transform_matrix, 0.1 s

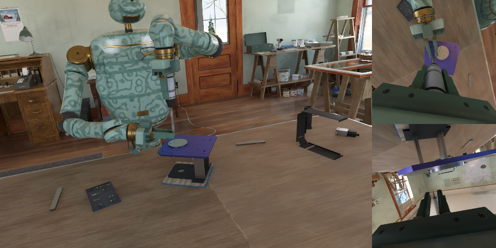R 537 60 185, 26 95 -16, -97 26 0, 18. L 539 69 333, 0 -1 -100, -76 65 0, 36. Base. Camera 1406 -94 537, -91 22 -34, 27 96 -9
right matrix: -0.044 -0.965 0.258 0.537 -0.152 0.262 0.953 0.060 -0.987 0.003 -0.159 0.185; gripper: 0.018
left matrix: -0.646 -0.763 -0.002 0.539 -0.763 0.646 -0.009 0.069 0.008 -0.005 -1.000 0.333; gripper: 0.036
base: 0.000 0.000 0.000

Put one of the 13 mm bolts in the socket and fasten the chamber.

right matrix: -0.044 -0.965 0.258 0.537 -0.152 0.262 0.953 0.056 -0.987 0.002 -0.159 0.185
left matrix: -0.646 -0.763 -0.002 0.538 -0.763 0.646 -0.009 0.068 0.008 -0.005 -1.000 0.336; gripper: 0.026
